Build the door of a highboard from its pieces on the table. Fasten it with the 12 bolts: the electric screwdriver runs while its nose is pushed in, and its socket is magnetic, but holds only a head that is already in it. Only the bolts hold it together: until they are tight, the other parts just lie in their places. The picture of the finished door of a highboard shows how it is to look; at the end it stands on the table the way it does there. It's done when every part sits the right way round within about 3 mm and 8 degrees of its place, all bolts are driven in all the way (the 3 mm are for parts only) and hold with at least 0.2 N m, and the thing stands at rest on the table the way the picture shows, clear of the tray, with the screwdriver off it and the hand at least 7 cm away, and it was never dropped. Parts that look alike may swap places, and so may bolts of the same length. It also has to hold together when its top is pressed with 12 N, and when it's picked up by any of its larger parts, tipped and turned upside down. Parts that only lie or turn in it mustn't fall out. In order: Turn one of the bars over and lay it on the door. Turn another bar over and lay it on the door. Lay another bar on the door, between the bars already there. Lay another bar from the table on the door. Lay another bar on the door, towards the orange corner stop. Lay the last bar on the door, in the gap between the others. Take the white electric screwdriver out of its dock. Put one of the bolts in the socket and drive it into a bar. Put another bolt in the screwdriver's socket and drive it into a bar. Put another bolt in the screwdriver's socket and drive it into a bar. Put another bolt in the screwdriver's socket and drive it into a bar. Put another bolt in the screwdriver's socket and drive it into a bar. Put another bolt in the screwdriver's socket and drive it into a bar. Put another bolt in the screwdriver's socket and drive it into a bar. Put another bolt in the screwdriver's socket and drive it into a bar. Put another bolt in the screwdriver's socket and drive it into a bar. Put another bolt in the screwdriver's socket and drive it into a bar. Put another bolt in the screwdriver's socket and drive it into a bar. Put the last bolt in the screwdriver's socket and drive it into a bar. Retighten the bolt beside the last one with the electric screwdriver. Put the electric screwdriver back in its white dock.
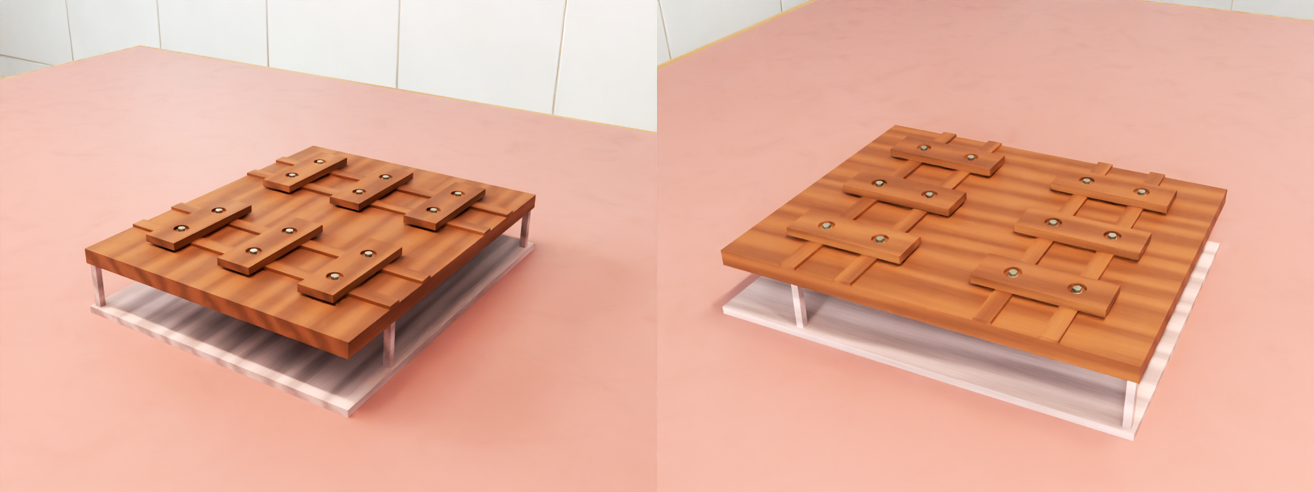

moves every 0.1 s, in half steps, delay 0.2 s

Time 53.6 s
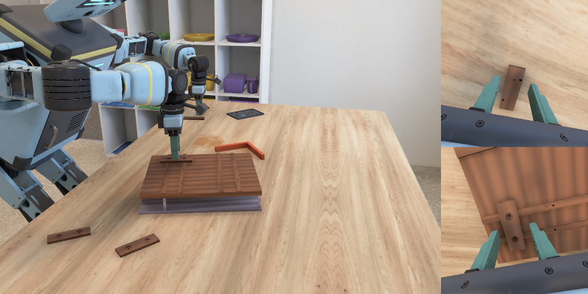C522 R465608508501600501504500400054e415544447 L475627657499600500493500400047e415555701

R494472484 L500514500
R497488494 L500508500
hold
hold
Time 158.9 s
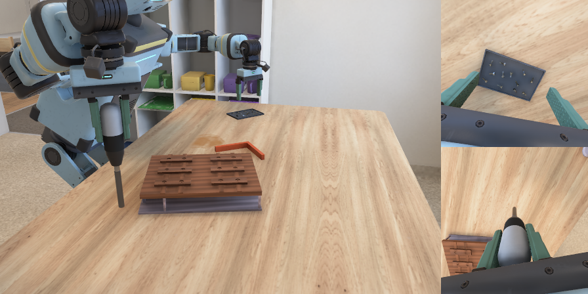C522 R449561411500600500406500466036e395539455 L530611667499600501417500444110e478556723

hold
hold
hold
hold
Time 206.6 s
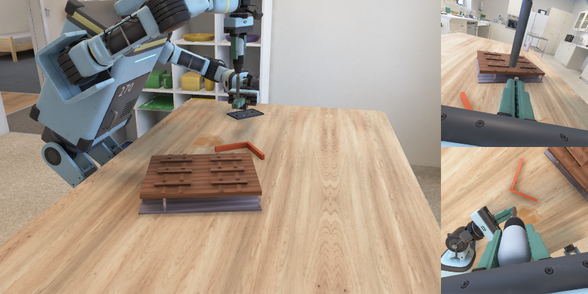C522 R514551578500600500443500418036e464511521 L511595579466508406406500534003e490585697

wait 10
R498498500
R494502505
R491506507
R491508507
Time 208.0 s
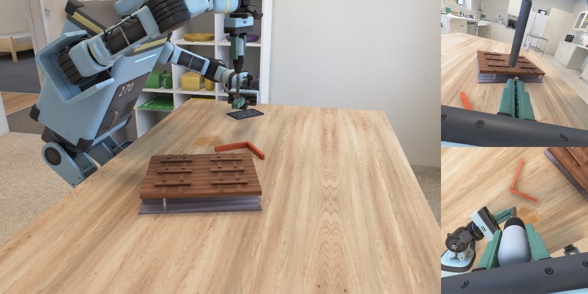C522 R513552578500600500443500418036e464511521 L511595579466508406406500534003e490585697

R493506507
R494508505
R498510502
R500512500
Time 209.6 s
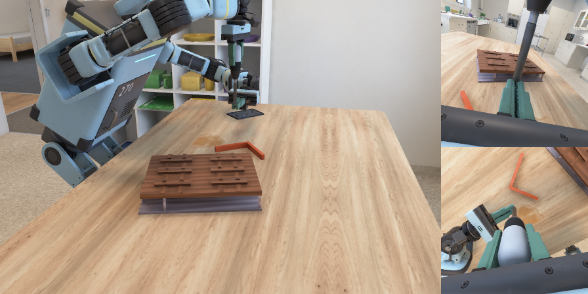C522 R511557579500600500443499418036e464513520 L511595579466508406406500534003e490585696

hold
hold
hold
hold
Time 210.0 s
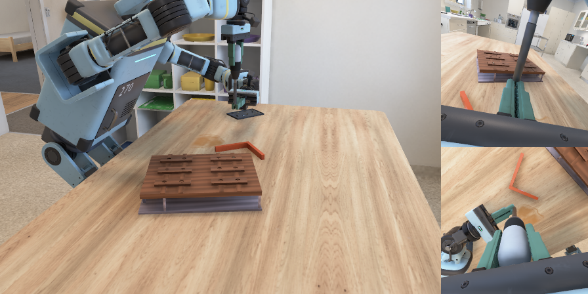C522 R511557579499600500443499418036e464513520 L511595579466508406406500534003e490585697

hold
hold
hold
hold
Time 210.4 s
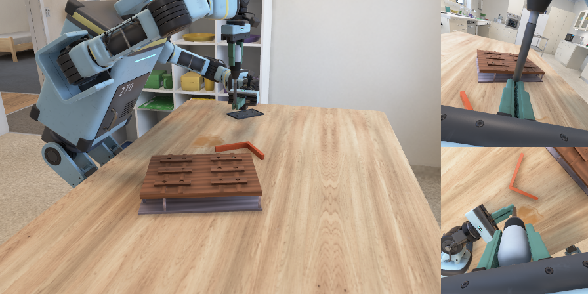C522 R511557579499600500443499418036e464513520 L511595579466508406406500534003e490585697

R500504500
hold
hold
L500496500
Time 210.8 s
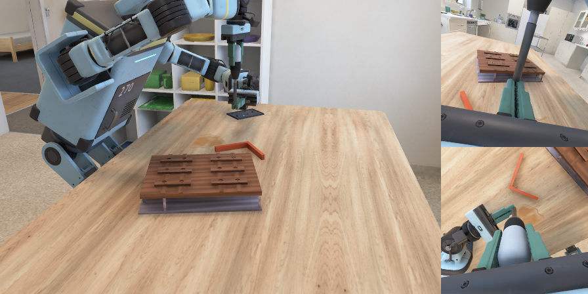C522 R511557579499600500443499418036e464513520 L511595579466508406406500534003e490585697

hold
hold
R500500500
R500498500 L500498500498500500515
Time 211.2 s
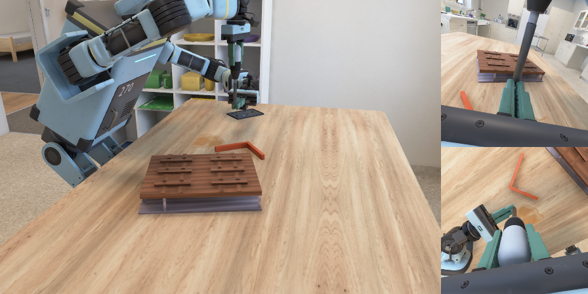C522 R511557579499600500443499418036e464513520 L511595579466508406406500534003e490585697

R500498500 L500498500498500500514
hold
hold
hold
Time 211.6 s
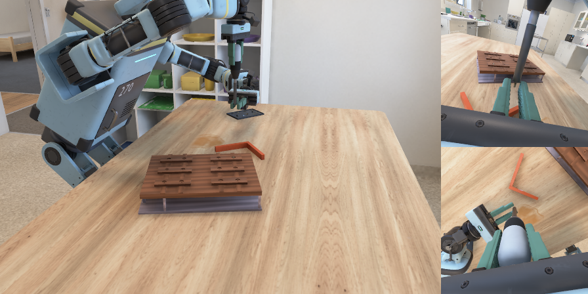C522 R511557579500600500443499418036e464513520 L511594579466508406406500534017e490585696

R500488500 L503502510
R500478498 L508500523
R496482484 L512500537504500502500
R493496467 L513504547510500503497
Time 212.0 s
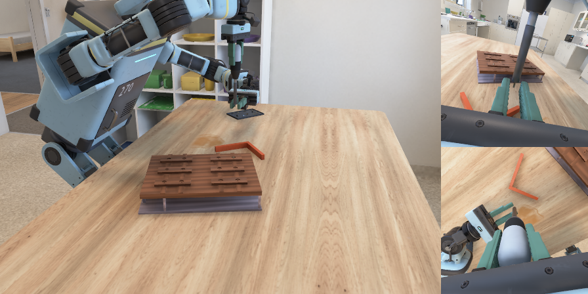C522 R511556579500600500443500418036e464513520 L511594580466507406406500534017e489585698

R488508443e482500444 L514512563527498505509
R482518421 L515520583545496509497
R477522410 L516526597556492512500
R476524404 L519532607560488512500e483424552
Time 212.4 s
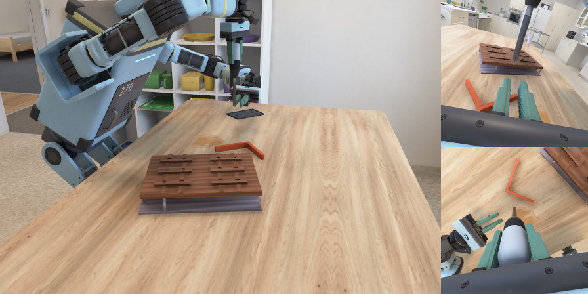C522 R510556570500600500443500418036e461513508 L515596593467520408406492532016e487575707

R478522404 L519530609560486512497
R478524404e454518424 L517528611561482510500
R476524404 L516528613561480508500
R476522404 L518526613559476506500e477458529
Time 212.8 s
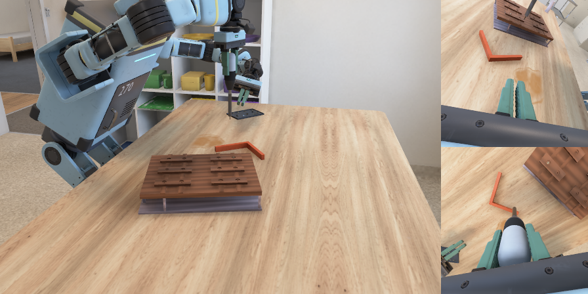C522 R505562549500600500443500418036e452518490 L518603616472556422405472514005e482561718

R478524406 L520524613559474502500
R478528406e446524441 L520524615558472500500
R479530414 L520530613558470498500
R482530425 L521538610558468494500
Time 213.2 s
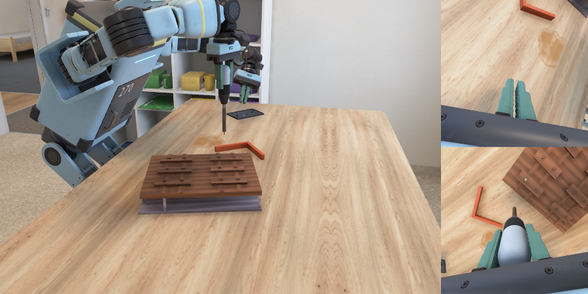C522 R500568527500600500443500418036e440523476 L522608641482584449407469481005e476553724

R488524445 L520546600556468492500
R493516467 L517552585549470491500
R496508484 L510546559537476490500
L505532532523486492500
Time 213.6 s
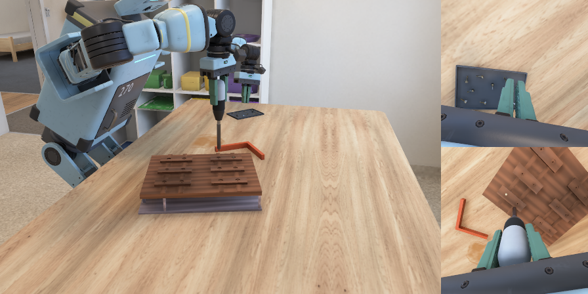C522 R496574513500600500443500418036e433528469 L526617665494599485415487449005e474552726

L501518514514494497500
hold
hold
hold
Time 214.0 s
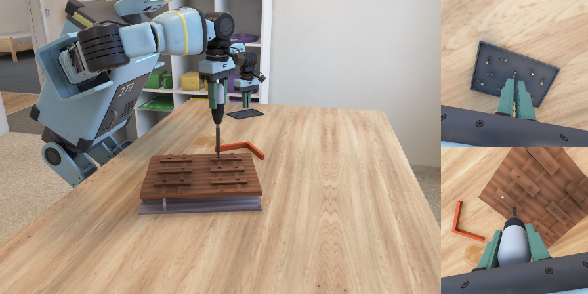C522 R496575511500600500443500418036e433528468 L527623671499600500420500440005e475553725

hold
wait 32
R500502500
R502506500
R502510500
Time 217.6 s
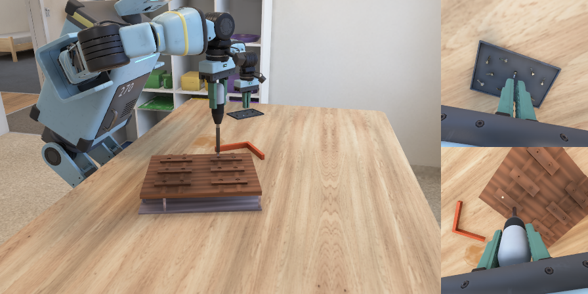C522 R496575512500600500443500418036e433529468 L527623671499600500420500440005e475553725

R500512500
R500512500
R500510500
R500510500
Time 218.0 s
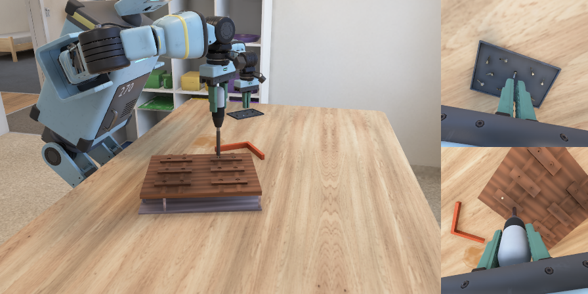C522 R497578511500600500443500418036e433530468 L527623671499600500420500440005e475553725

R500512500
R500514500
hold
hold
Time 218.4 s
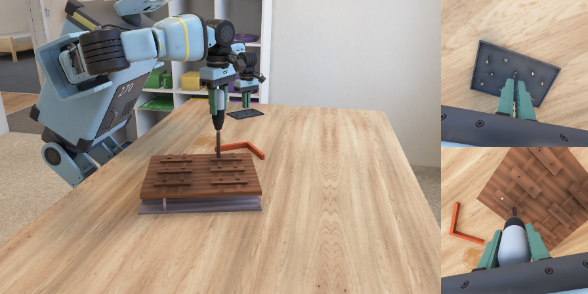C522 R496580511500600500443499418036e433531468 L527623671499600500420500440005e475553725

hold
hold
R500510500
R500512500
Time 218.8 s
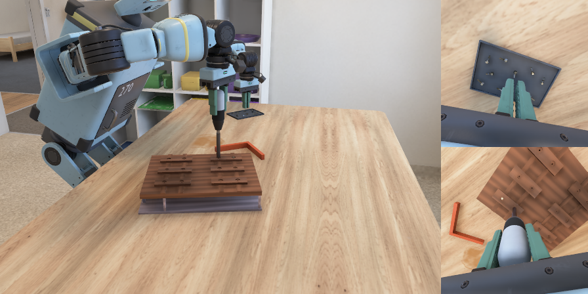C522 R496580511500600500443499418036e433531468 L527623671499600500420500440005e475553725

hold
R500512500
hold
hold
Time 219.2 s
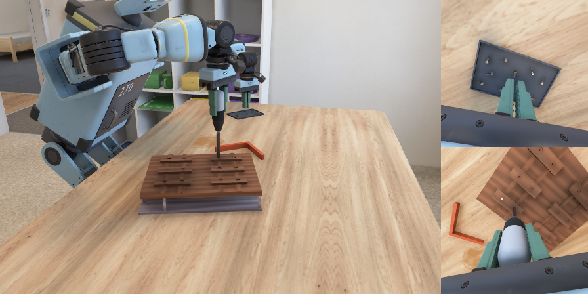C522 R496580512500600499443499418036e433531468 L527623671499600500420500440005e475553725

hold
hold
R500512500
hold
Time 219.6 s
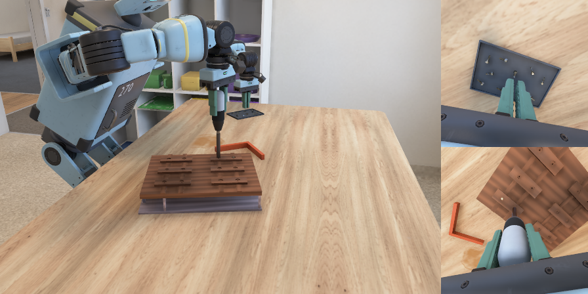C522 R496580512500600499443499418036e433531468 L527623671499600500420500440005e475553725

hold
hold
hold
R500512500
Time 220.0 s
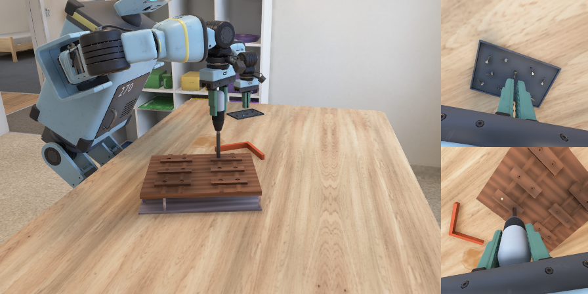C522 R496580512500600499443499418036e433531468 L527623671499600500420500440005e475553725

hold
hold
hold
R500512498
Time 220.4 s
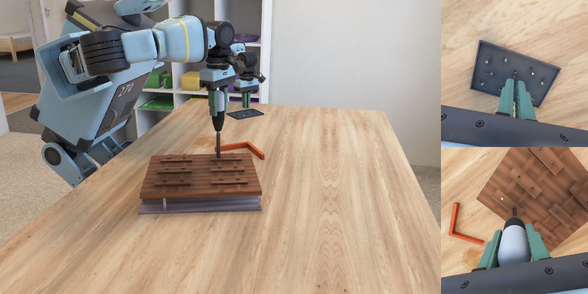C522 R496580512500600499443499418036e433531468 L527623671499600500420500440005e475553725

hold
hold
hold
R500512500
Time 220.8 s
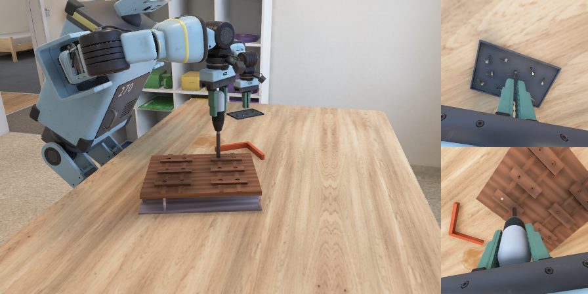C522 R496580511500600500443500418036e433531468 L527623671499600500420500440005e475553725

hold
hold
L502502500
L500512502500498500500
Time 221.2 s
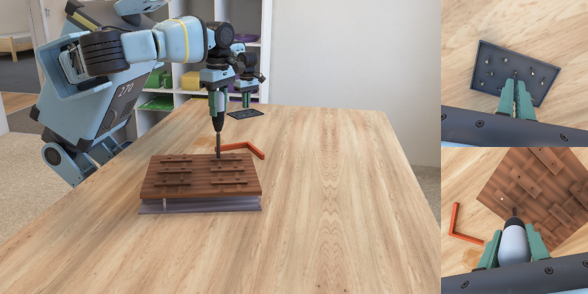C522 R496581512500600500443499418036e433531468 L527623671499600500420500440005e475553725

L500524502
R500512500 L500528502
L500526500
L500520502
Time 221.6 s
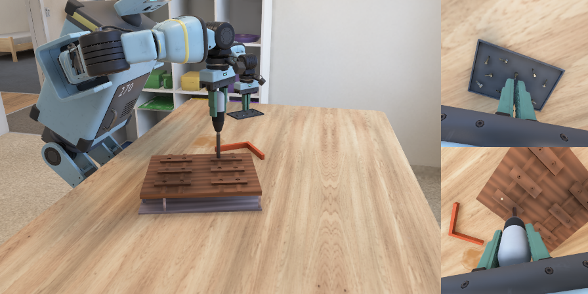C522 R496581512500600499443499418036e433531468 L527627672499600500420500440005e475554725

L500512502
L502506500
hold
hold
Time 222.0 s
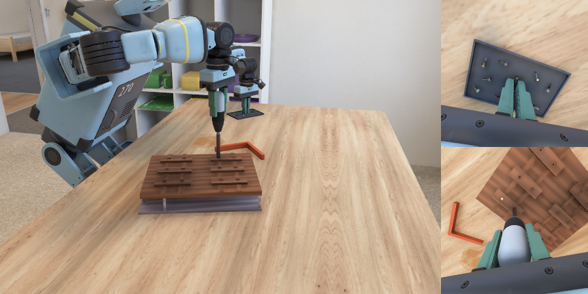C522 R496581512500600499443499418036e433531468 L527630672499600500420500440005e475555725

hold
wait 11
R500512500
hold
L500502500
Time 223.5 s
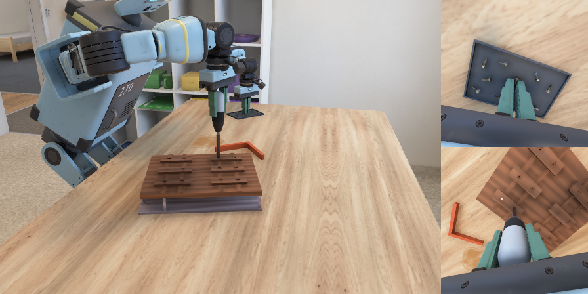C522 R496581512500600499443499418036e433531468 L527630672499600500420500440005e475555725

L500504500
hold
L500504498
L500502498500500500495
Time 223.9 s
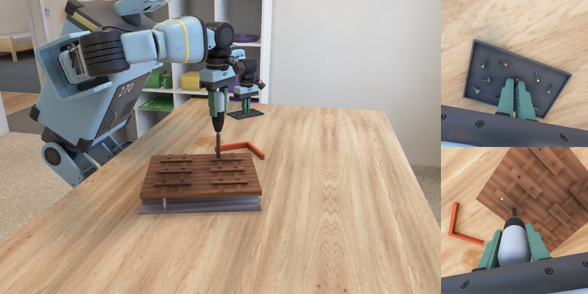C522 R496581512500600499443499418036e433531468 L527630672499600500420500440005e475555725

hold
hold
hold
hold
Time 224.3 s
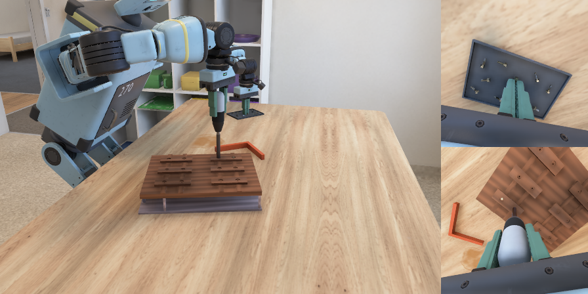C522 R496581512500600499443499418036e433531468 L527631672499600500420500440002e475555725

hold
hold
hold
hold
L502502500500500500509
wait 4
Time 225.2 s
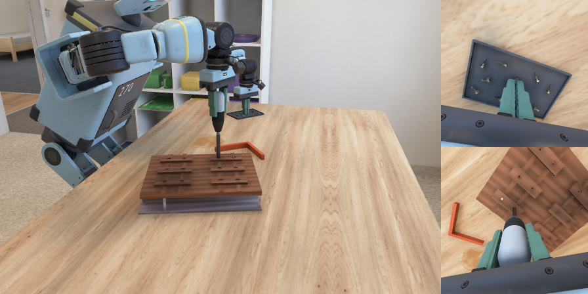C522 R496581512500600499443499418036e433531468 L527631672499600500420500440002e475555725

hold
hold
hold
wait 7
L500500500
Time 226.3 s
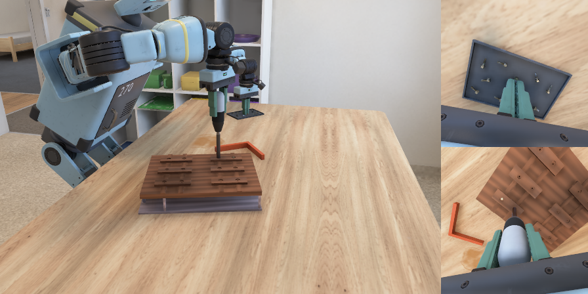C522 R496581512500600499443499418036e433531468 L527631672499600500420500440003e475555725

R502508500 L500490500
R500500500 L502478498
R500490500 L499462490494504503500
R500482502 L496452480486510503500
R504472516 L492446457473518507500
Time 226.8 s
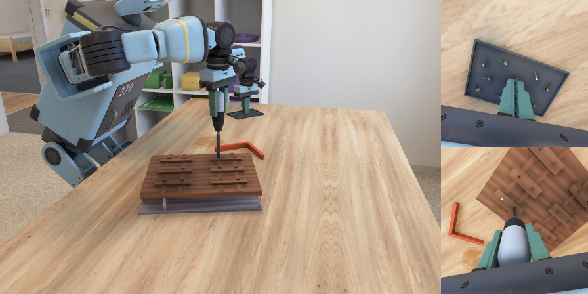C522 R496580512500600499443499418036e433531468 L527627671499600500420499440003e475554725

R510462535 L487442431461526510500
R516464559 L483450413453530511500
R522466578e547470543 L482462401451530509500e515500488
R523466590 L479472396450530505500
